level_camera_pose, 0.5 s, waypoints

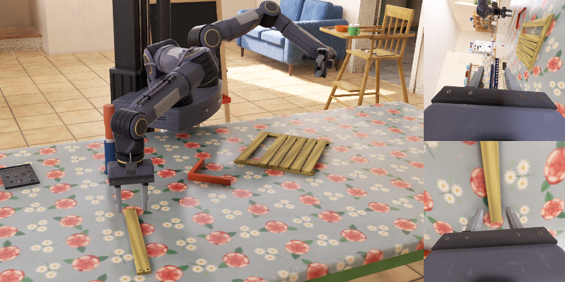R -191 650 1222, 0 100 -1, -97 0 -25, 52. L 421 465 2034, -33 1 -94, 0 100 1, 46. Base. Camera 1446, 1 36 93, 100 -2 0
R452662555500600499403500475052 L605616759467501406500600501046 B500500500

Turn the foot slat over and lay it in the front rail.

R452668555500600500403500475042 L605616759467500406499600501046
